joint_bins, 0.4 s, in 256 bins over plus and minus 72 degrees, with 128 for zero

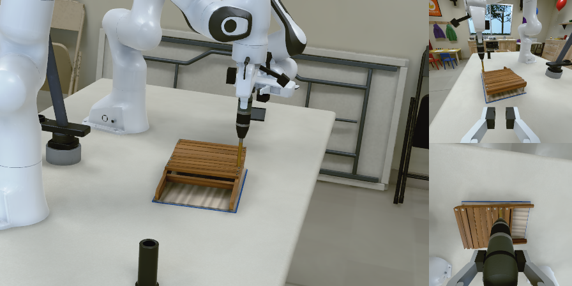R joints 17 10 21 118 -4 53 33, 521 -16 260, 0 0 -100, 11 -99 0, 37. L joints -52 29 30 126 49 93 31, 488 343 194, -20 -98 -7, -98 20 0, 14. Camera 830 -1692 751, -21 92 -34, 97 25 8

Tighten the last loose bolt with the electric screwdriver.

128 129 128 129 127 126 128 4 128 128 128 128 128 128 128 44
